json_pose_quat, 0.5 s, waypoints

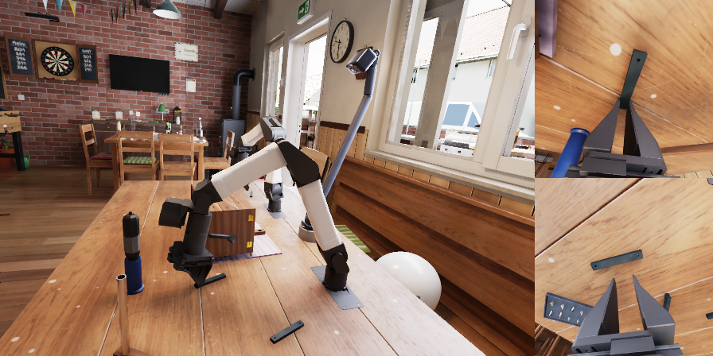R 144 -546 42, 3 -3 -100, 31 95 -2, 28. L 437 242 16, 20 10 -98, -40 92 1, 13. Camera 474 923 483, -28 -93 -24, -96 27 7
{"right": {"position": [0.144, -0.546, 0.042], "rotation": [0.020, 0.157, 0.987, -0.014], "gripper": 0.028}, "left": {"position": [0.437, 0.242, 0.016], "rotation": [0.108, -0.200, 0.973, 0.027], "gripper": 0.013}}

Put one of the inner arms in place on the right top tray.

{"right": {"position": [0.133, -0.532, 0.051], "rotation": [0.041, 0.409, 0.907, -0.094]}, "left": {"position": [0.398, 0.232, 0.082], "rotation": [0.102, -0.147, 0.983, 0.034], "gripper": 0.003}}
